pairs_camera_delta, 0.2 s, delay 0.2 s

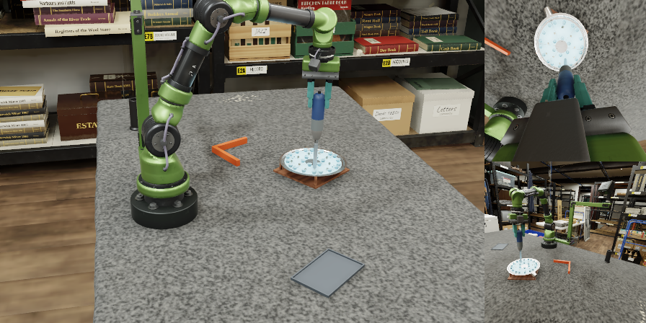R 206 -159 1602, 0 89 46, 99 6 -12, 34. Camera 1534, 1 -90 -43

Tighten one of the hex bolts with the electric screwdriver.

position x=-2 y=+1 z=-1 rotation rx=+0.5 ry=+0.1 rz=-0.2 grip=-34
